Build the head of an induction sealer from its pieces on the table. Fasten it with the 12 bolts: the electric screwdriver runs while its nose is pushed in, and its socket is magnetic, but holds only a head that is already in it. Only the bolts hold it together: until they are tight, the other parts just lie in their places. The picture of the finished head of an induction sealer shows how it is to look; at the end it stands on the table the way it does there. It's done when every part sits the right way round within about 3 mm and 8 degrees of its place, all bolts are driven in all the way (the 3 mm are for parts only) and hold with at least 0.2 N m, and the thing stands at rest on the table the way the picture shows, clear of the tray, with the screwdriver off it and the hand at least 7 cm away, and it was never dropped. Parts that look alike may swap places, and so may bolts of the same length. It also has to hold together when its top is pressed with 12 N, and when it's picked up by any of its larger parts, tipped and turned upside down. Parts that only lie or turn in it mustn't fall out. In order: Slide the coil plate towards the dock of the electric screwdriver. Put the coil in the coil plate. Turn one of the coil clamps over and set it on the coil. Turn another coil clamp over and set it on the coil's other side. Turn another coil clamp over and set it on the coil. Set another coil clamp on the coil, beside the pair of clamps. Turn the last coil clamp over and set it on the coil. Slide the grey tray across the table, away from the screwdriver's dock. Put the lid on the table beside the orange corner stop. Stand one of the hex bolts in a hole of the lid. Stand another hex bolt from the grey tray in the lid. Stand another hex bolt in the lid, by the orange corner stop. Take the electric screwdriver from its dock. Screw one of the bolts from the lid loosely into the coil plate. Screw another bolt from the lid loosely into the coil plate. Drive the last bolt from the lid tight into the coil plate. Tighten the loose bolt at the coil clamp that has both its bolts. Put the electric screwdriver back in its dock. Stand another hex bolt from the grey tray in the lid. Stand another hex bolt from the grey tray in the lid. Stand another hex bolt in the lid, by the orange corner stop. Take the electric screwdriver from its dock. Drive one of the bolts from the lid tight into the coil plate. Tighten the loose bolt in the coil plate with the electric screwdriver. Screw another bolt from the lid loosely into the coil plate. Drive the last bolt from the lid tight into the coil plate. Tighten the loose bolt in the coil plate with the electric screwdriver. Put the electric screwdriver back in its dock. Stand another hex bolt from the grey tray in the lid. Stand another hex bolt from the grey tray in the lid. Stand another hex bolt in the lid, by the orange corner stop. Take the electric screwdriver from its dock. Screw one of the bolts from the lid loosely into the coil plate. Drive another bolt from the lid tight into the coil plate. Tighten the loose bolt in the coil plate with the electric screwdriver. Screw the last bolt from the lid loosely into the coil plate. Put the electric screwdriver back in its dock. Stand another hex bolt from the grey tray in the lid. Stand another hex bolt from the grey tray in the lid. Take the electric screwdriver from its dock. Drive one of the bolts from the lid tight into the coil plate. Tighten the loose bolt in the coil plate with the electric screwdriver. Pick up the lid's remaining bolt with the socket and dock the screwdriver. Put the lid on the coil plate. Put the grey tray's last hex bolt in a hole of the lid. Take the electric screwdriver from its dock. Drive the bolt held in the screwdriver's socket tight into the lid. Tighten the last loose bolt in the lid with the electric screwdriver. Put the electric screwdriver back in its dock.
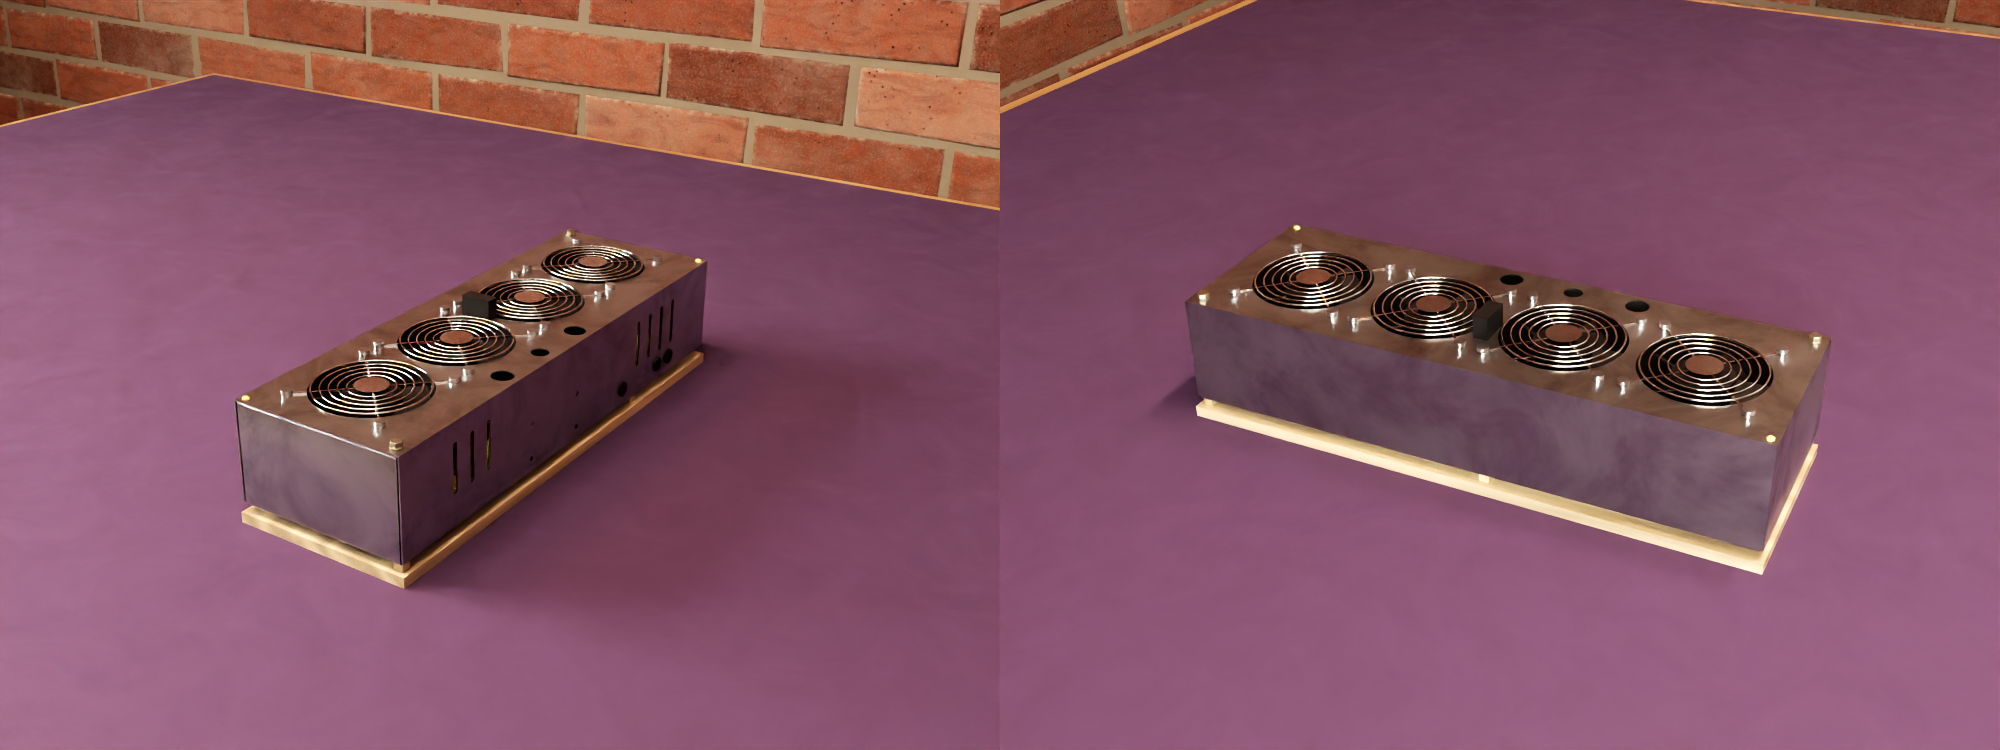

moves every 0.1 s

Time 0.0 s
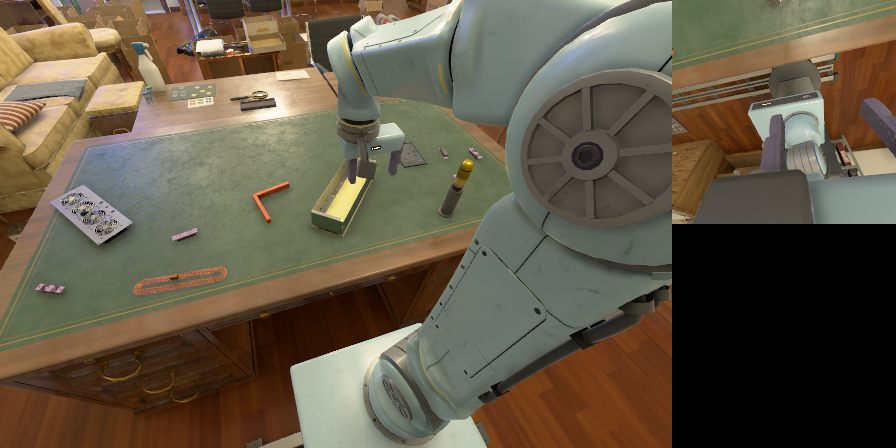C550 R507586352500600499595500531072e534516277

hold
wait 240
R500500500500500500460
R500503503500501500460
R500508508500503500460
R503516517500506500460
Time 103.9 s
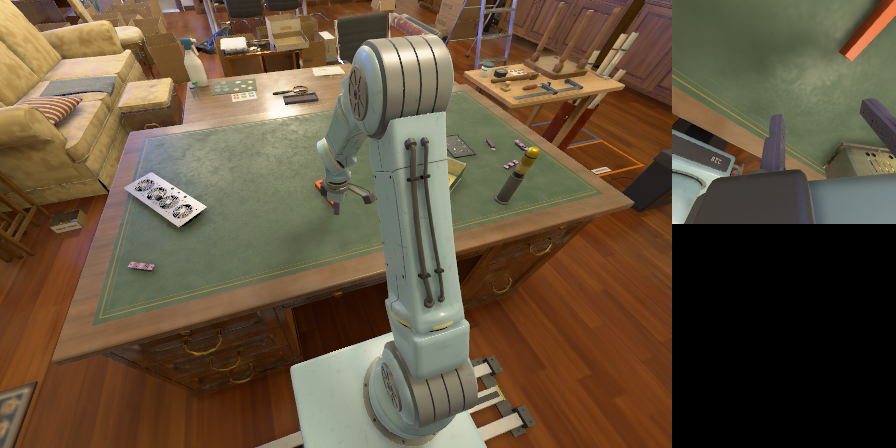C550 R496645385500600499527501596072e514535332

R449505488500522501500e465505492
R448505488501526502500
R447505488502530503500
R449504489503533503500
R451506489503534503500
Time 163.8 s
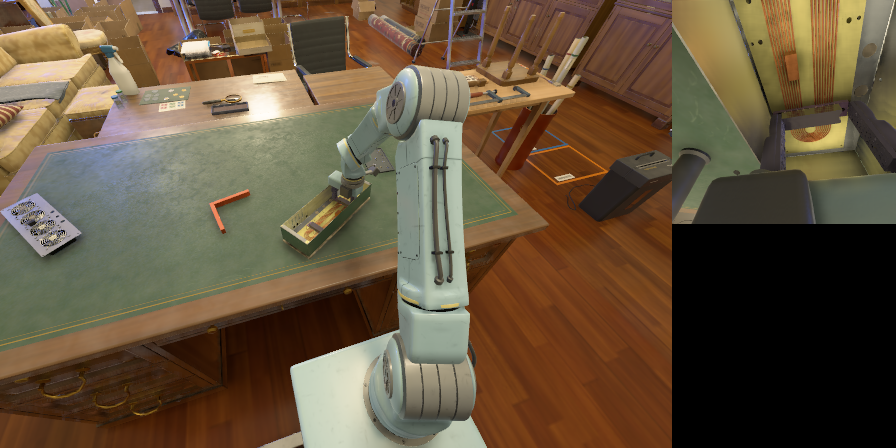C550 R509657404500600498420501560060e531549351

R500500501
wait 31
R500501499
hold
R501501500
R501501500
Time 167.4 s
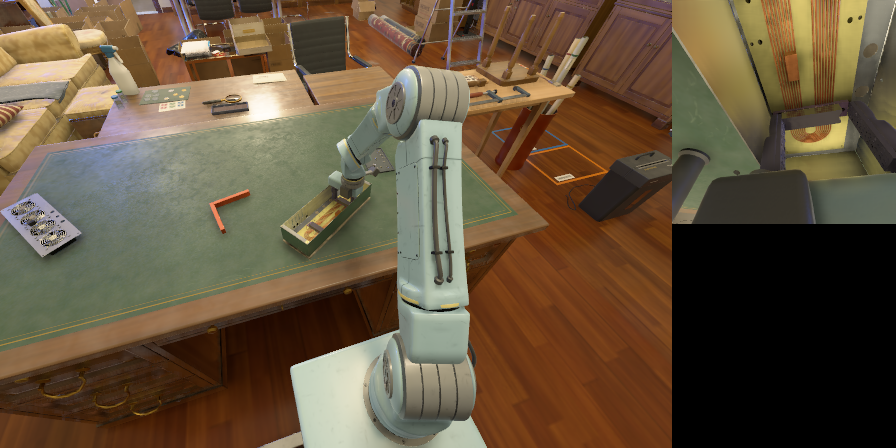C550 R509658404500600498420501560060e531549351

hold
R500501499
hold
R501501500
hold
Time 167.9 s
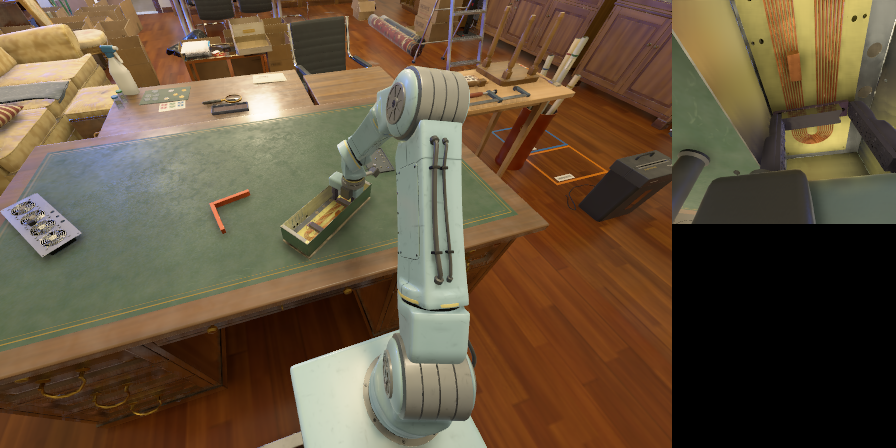C550 R510658404500600498420501560060e531549351

hold
hold
hold
hold
hold
hold
hold
hold
hold
hold
hold
R500501500
hold
R500501500
hold
hold
hold
hold
hold
hold
hold
hold
hold
hold
hold
hold
hold
hold
hold
hold
hold
hold
hold
hold
hold
hold
hold
hold
hold
hold
hold
hold
hold
hold
hold
R499501501
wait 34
R499501500
hold
R499502501
hold
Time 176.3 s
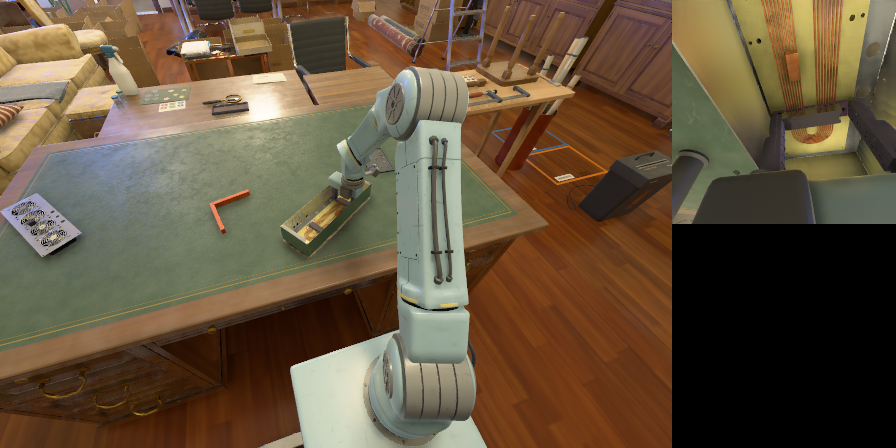C550 R509658405500600498420501560060e531550351

hold
hold
hold
hold
hold
hold
hold
hold
hold
hold
hold
hold
hold
hold
hold
hold
hold
hold
hold
hold
hold
hold
hold
hold
hold
hold
hold
hold
hold
hold
hold
hold
hold
hold
R499501501
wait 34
R499500499
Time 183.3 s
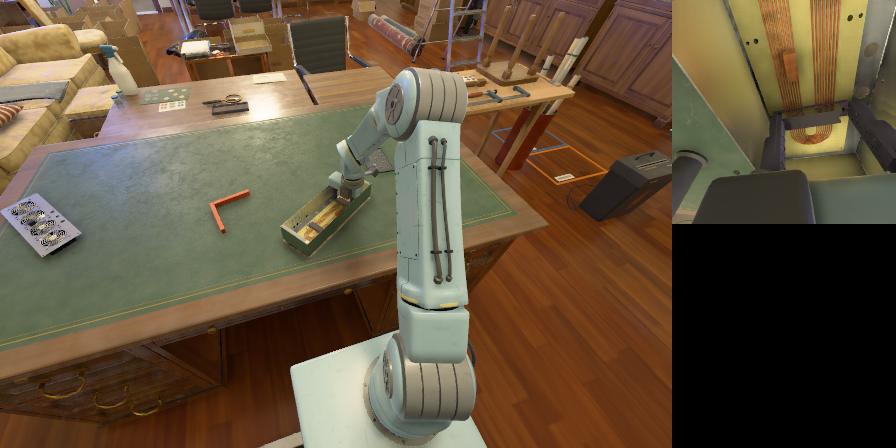C550 R509659405500600498420501560060e531550352

hold
R500500499
hold
hold
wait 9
R500500500500500500514
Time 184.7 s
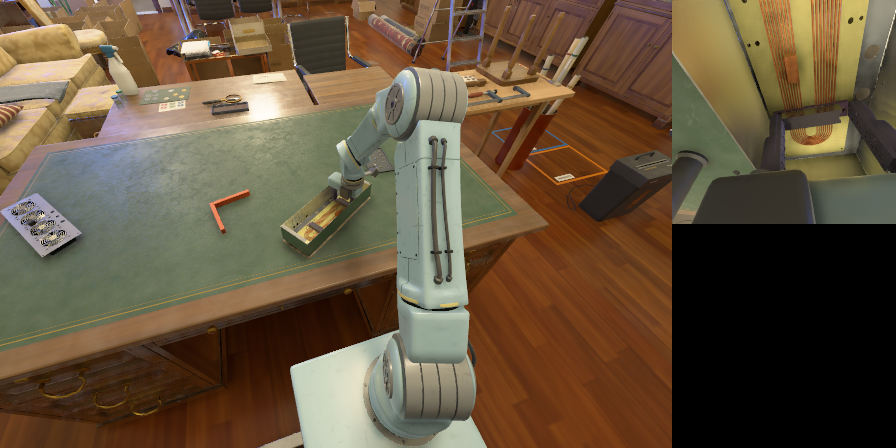C550 R509659404500600498420501560061e531550351

R500500500500500500504
hold
hold
hold
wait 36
R500499500
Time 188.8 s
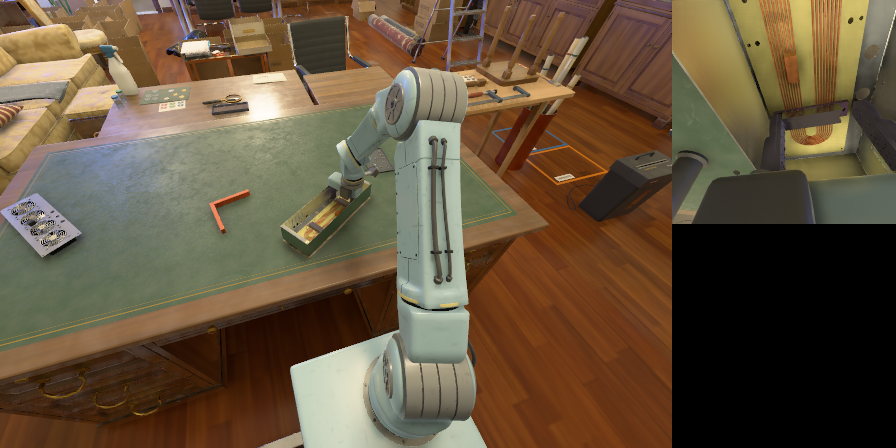C550 R509659404500600498420501560064e531550351

R500495500
R499488499
R498478499
R497470499
R498470501
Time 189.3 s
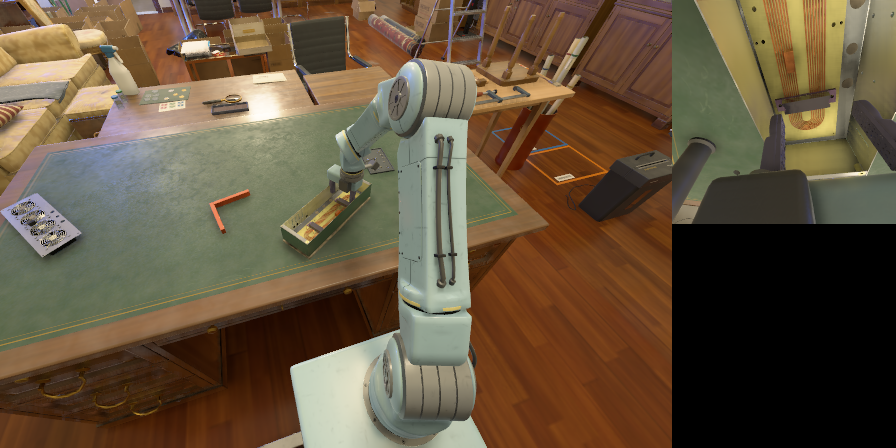C550 R508650404500600499420501560064e531545347

R499477502
R500487502
hold
hold
hold
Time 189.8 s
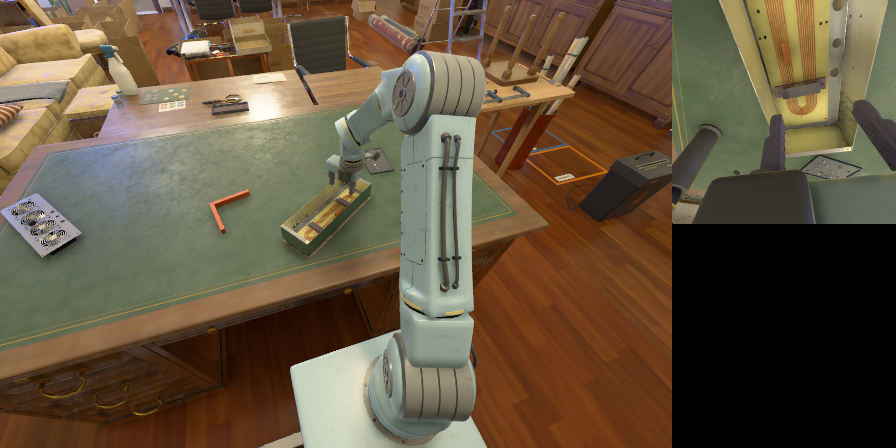C550 R508643405500600498420501560064e532543344

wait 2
R500498500
R500493500e496492499
R500485500e496484499
R500479500e499477500
R500475500e500473501
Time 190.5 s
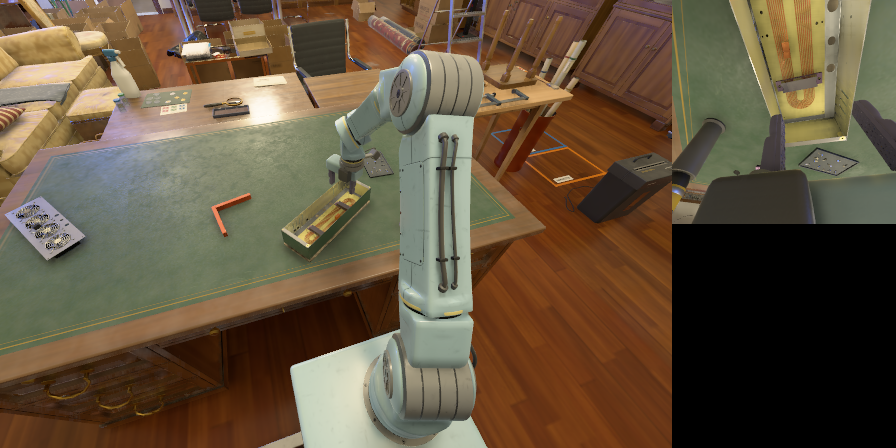C550 R508642405500600499420501560064e531542344

R500471500e500469501
R500469500e500466502
R500469500e500465503
R500472500e500465505
R500477500e500467507
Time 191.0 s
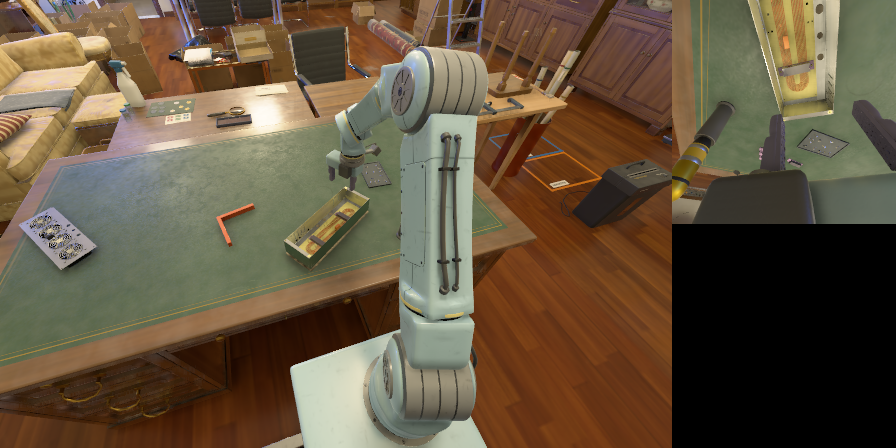C550 R508639405500600499420501560064e531541342

R500483500e500472508
R500490500e500479508
R500496500
hold
hold
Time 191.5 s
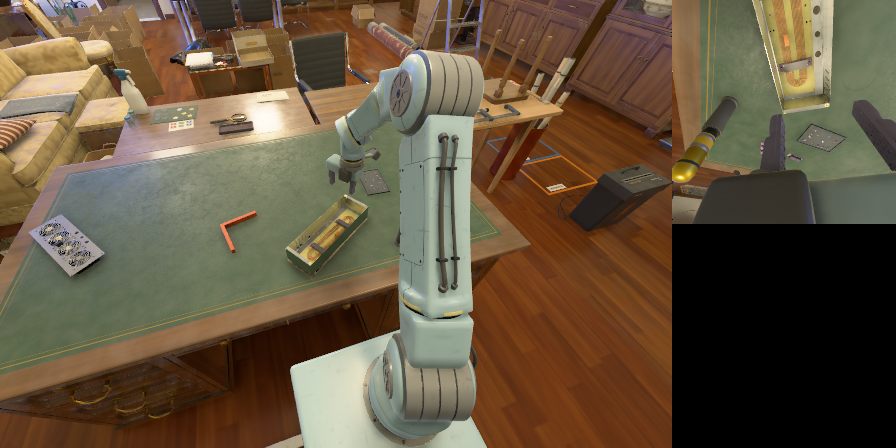C550 R508642405500600498420501560064e531542344

hold
hold
hold
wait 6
R500500500500501500460
R502501501500505500500
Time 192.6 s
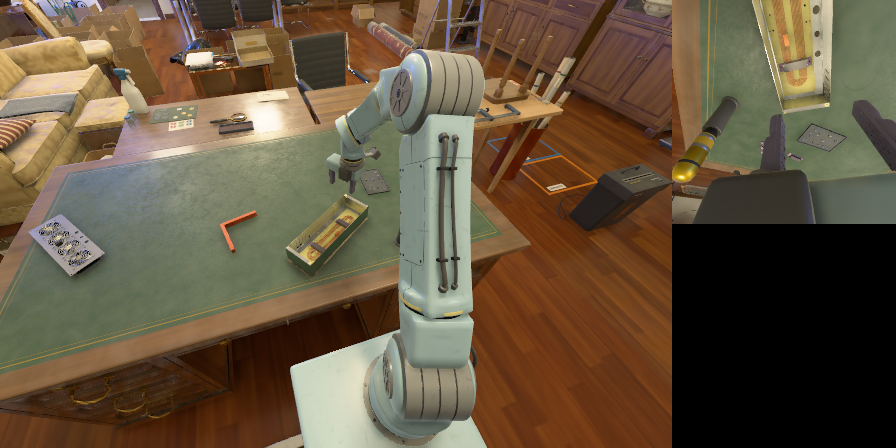C550 R508642405500600498421501561064e531542344

R506503504500511500500
R512507507500520500500
R517511509500528500500
R520512511500533500500
R522512511500536500500
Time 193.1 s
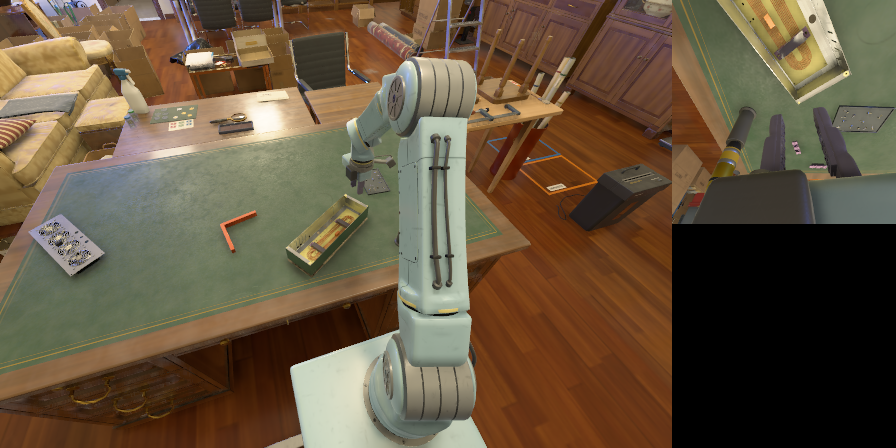C550 R516647409500600498458501591024e530545347

R523512513500537500500
R522510513500536499500
R521507513500536499500
R521503512501536500500
R521500512501536500500
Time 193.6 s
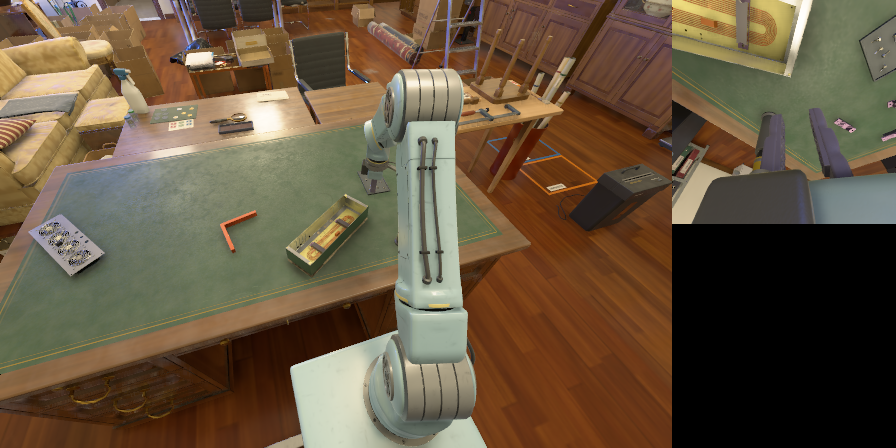C550 R528651416499600499526501597024e530550351

R521498512500537500500
R521497511500537500500
R522498511500536499500
R521500511499536500500
R520501512500536500500
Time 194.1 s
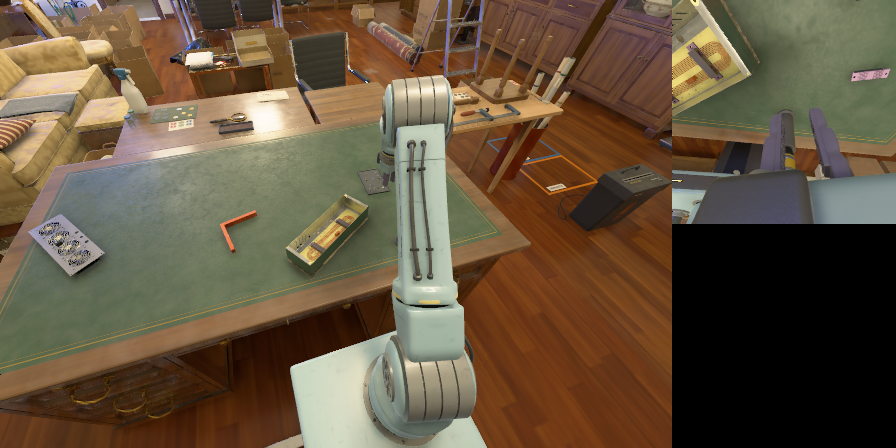C550 R538650422500600499578501563024e529554355

R522503512500536500500e495514510
R521504513500536500500
R521507513500537500500
R522509512500536500500
R523517512500536500500
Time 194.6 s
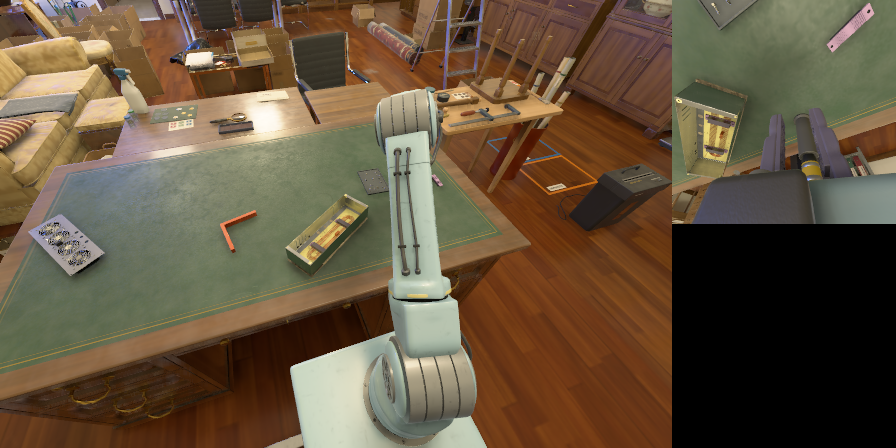C550 R551653430500600499600500491024e528562361

R523527512500536500500
R523535512500537500500
R522538512500537500500
R520539512500535500500
R518537511500532500500
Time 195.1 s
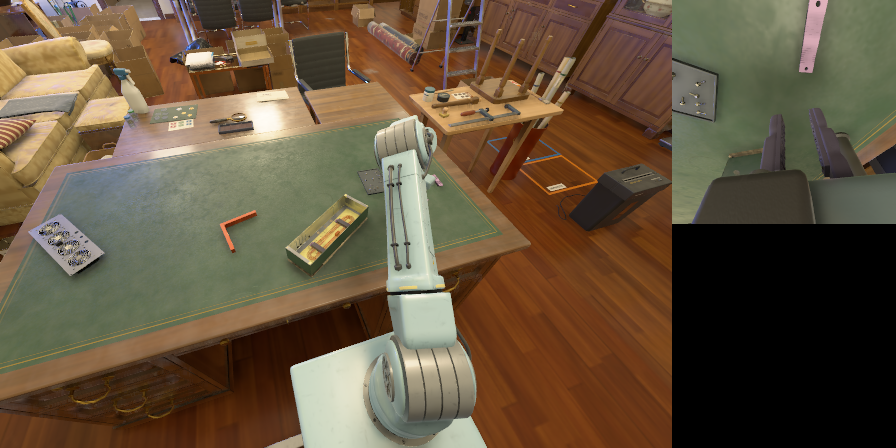C550 R563673436499600499572500430024e531581371

R514529508500526500500
R509518505500517500500
R504508502500508500500
R502503501
hold
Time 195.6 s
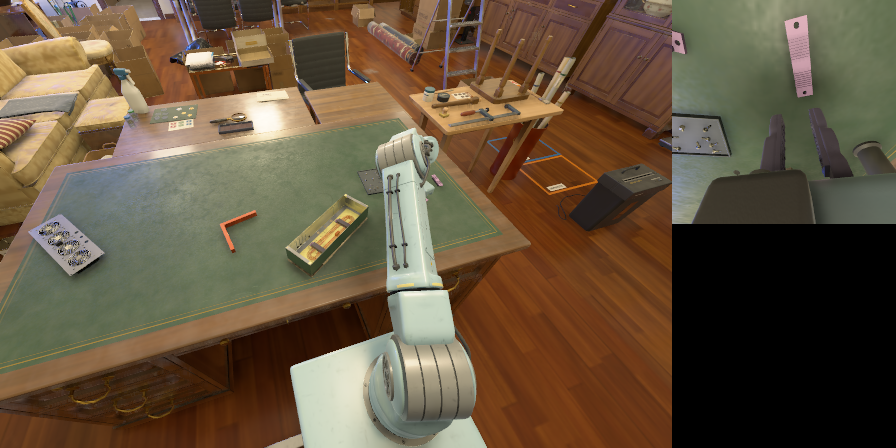C550 R566680438499600499555499416024e534592374

hold
hold
B500497500
B500486500
B500474500
B500470499
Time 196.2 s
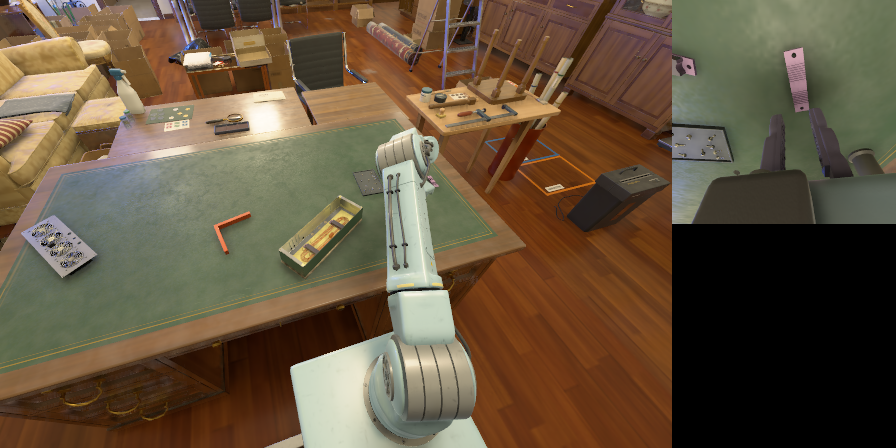C550 R566680438499600499555499417024e532591373

B500477499
hold
hold
hold
hold
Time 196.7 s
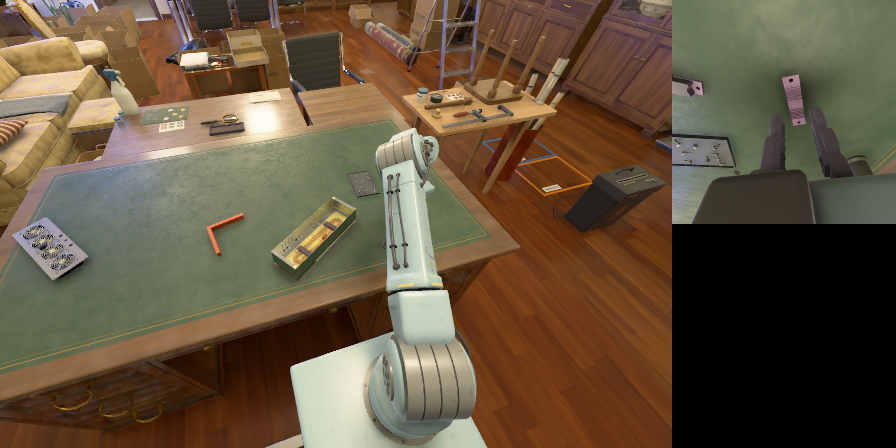C550 R566680438499600499555499417024e534591374

hold
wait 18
R499505499
R499510499
R498515498
R499517498
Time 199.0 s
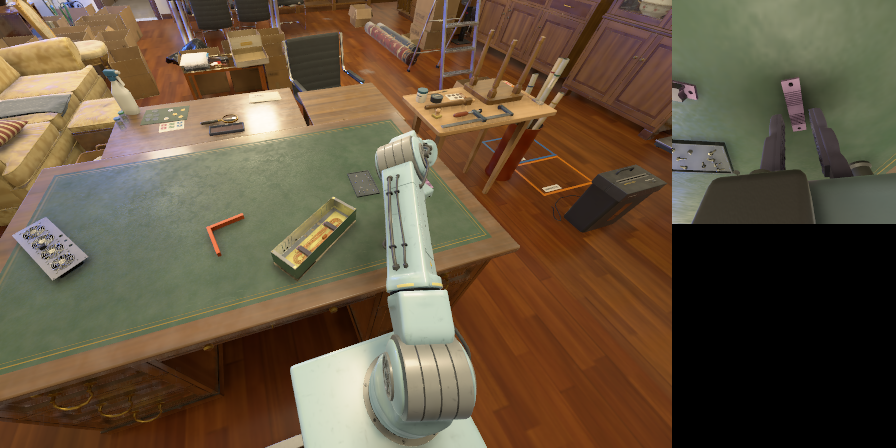C550 R566683438499600498555499417024e534593374

R499515498
R500510499500501500493
R501505499
R501502498
hold
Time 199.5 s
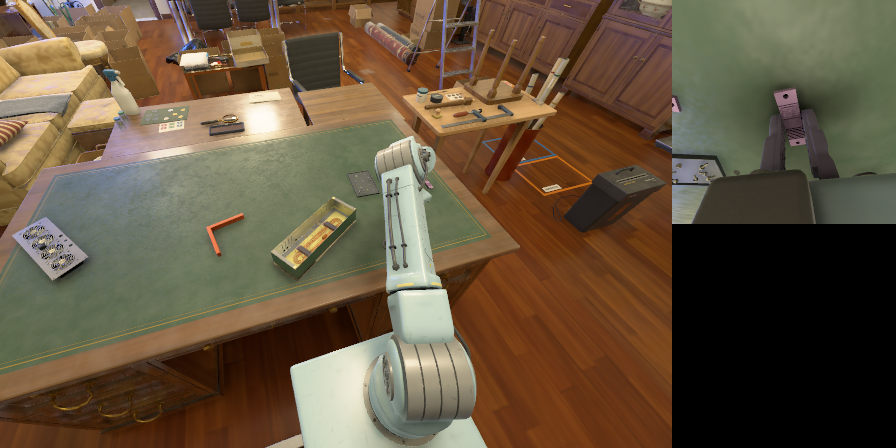C550 R566688437499600498555499416018e534596375

hold
hold
R500500500500500500482
hold
hold
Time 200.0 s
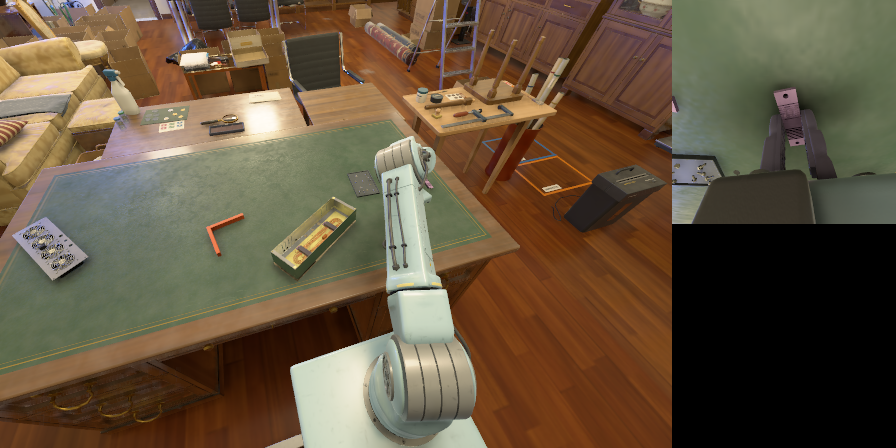C550 R566688437499600498555499416016e534596375

hold
hold
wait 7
R500497500
R500493500
R504489497
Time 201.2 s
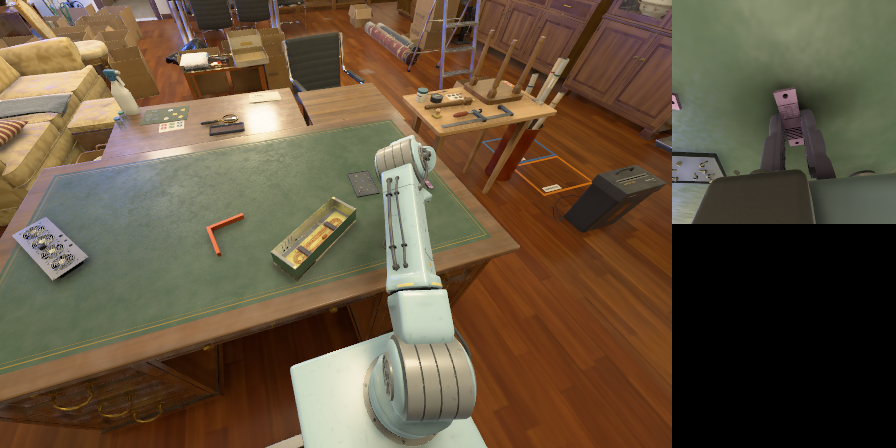C550 R566687437499600499555499416016e534595375

R509487492
R520488483
R530492475
R536497469500499500500
R538500466
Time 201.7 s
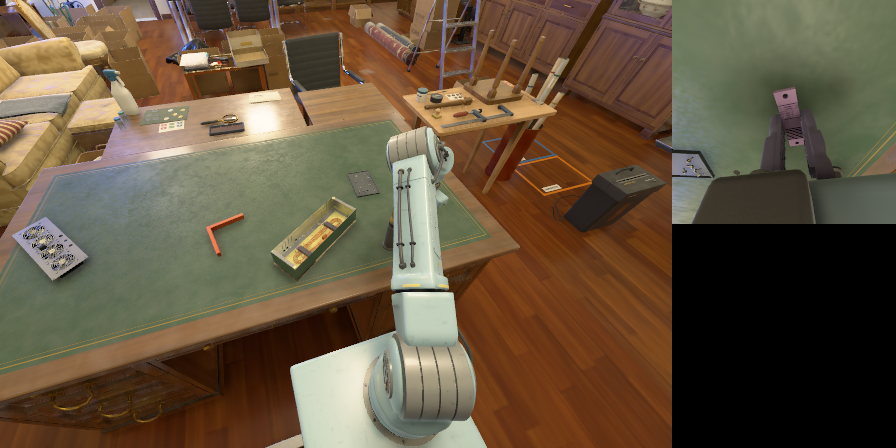C550 R578682426499600499555499417016e540585372

R538502466
R535503467
R528506473500500499500
R522509481
R512511490500500500500
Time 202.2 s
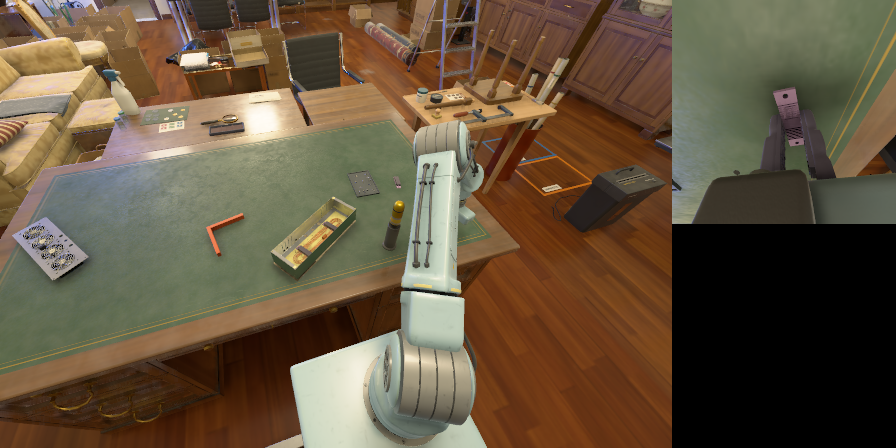C550 R594684412500600499555499417016e551580369

R504512495
R499509499
R499505501
hold
hold
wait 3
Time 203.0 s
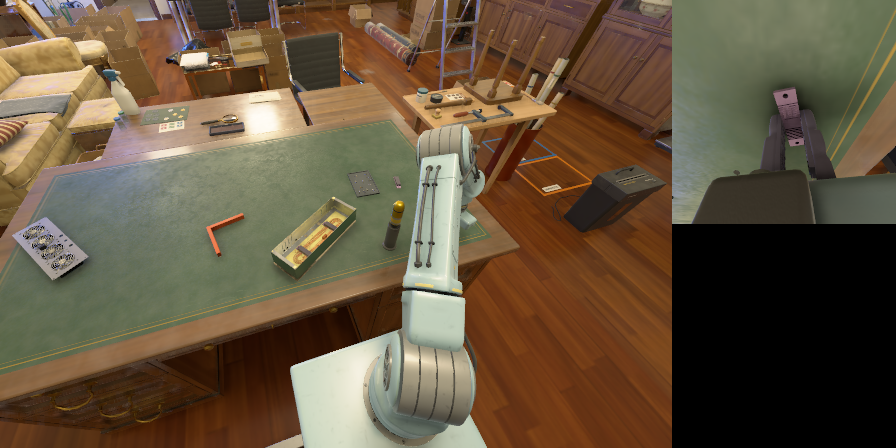C550 R596688410500600499555499417016e553582369

R500502501501500500514
R500502501501500500506
R500501500500500500500
hold
hold
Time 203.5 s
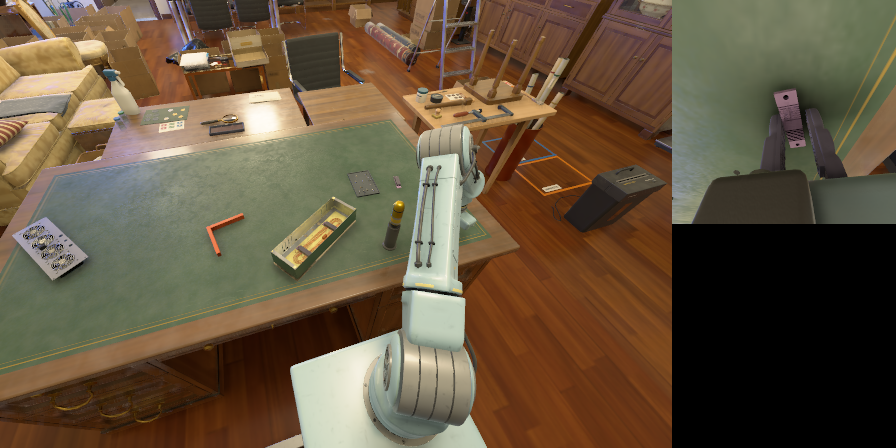C550 R596689410500600499555500417022e553582369

hold
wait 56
R500499501
R500496502
R500491502
R500483501
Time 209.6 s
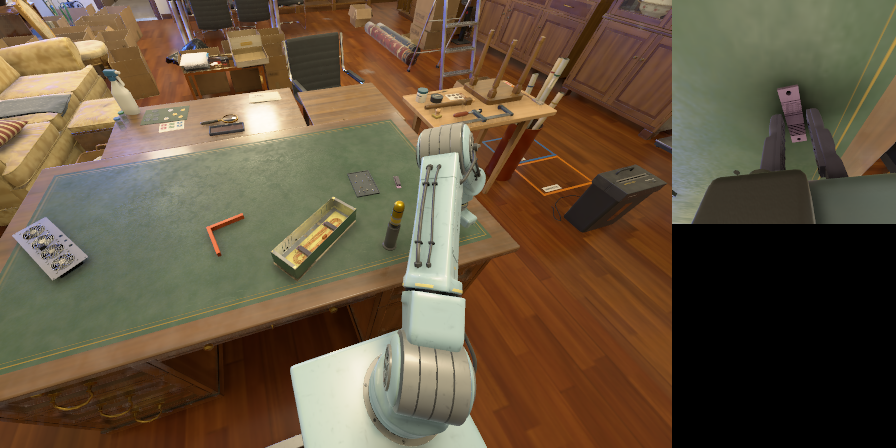C550 R596686411500600499555500417022e553581369

R500476499500500500540
R500477499500500500540
R500483500500500500540e494491497
R499491501500500500534
hold
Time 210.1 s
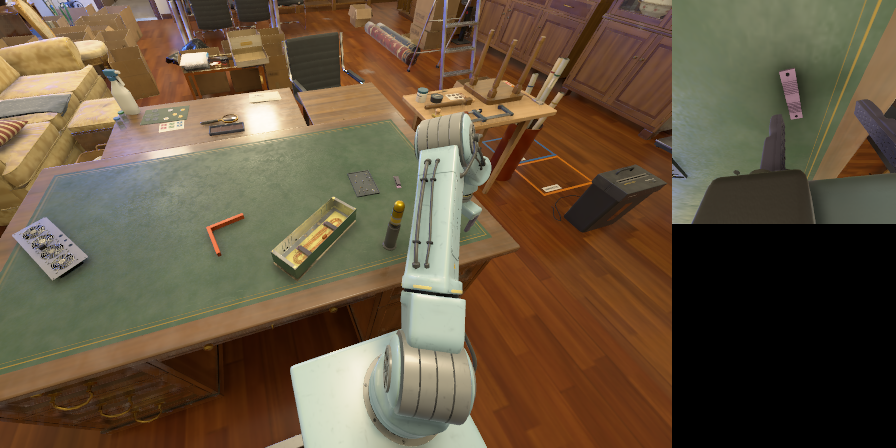C550 R596677411500600500555500417072e550575366

R500500500
hold
hold
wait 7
R500500500499502500500
R500500500499504500500
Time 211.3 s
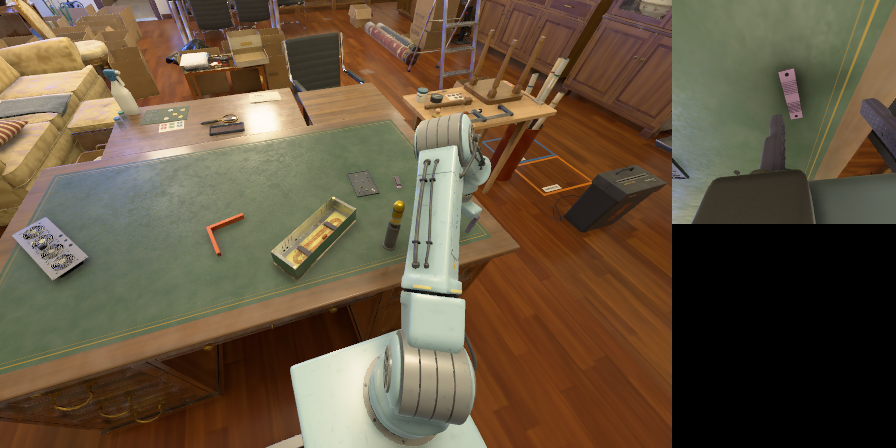C550 R596677411500600499554499416072e550575367

R499501501498505500500e502502501
R500501501497507500500
R500501501497508500500e502504501
R499500502497510499500e502504501
R500500501496512499500e502504502
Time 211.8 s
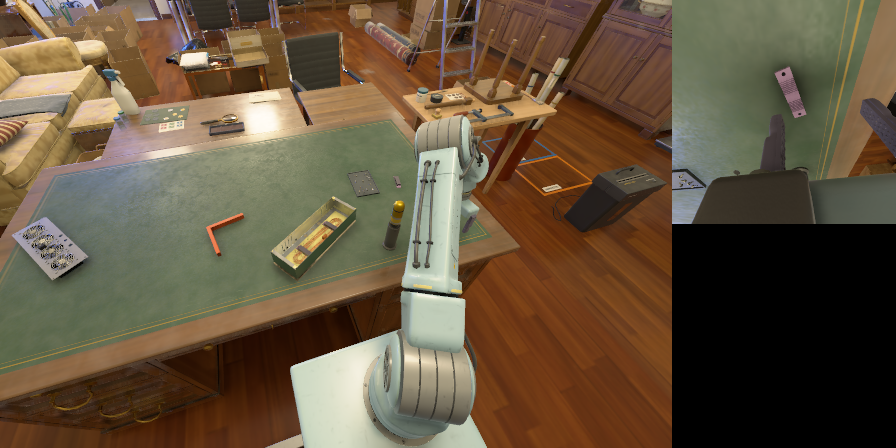C550 R596677411500600493540494408072e550577367

R500501501495513498500e502506503
R501501502495515497500e502507502
R502500502495516497500e502508502
R502500501495517496500e502507503
R503500501495518495500e502507503
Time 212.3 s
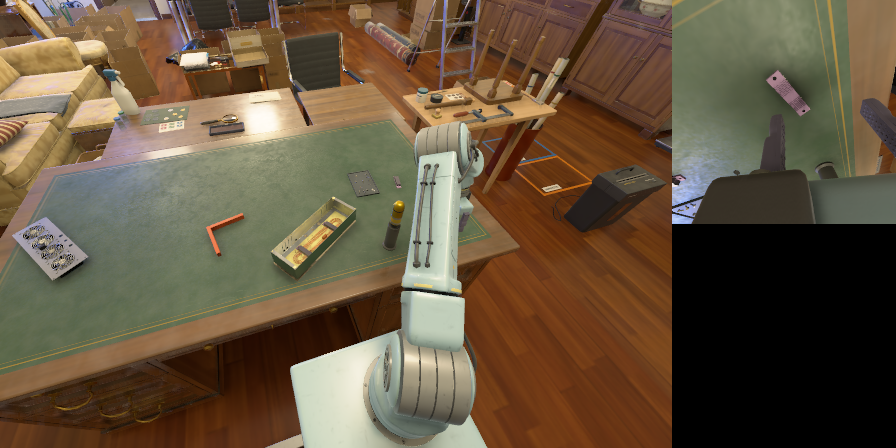C550 R596677412503599484514484402072e551581369

R503500502495519494500e503508503
R504499502495519492500e503509502
R504498501495519491500e502509502
R504498501496520491500e502509503
R505498502496520490500e502508503
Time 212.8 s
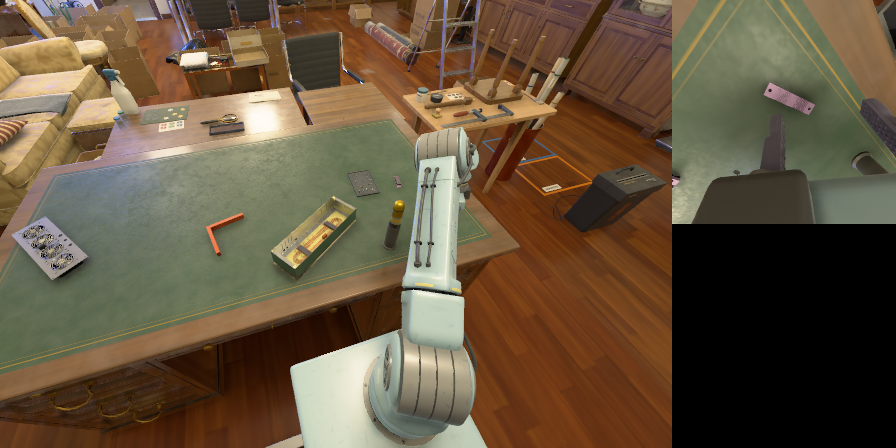C550 R598676413510596473475476406072e553585370

R506498502497520489500e502509503
R506497502498519489500e502508502
R506497501498518489500e502508502
R505496501499517489500e502507502
R505497502499516489500e501507502
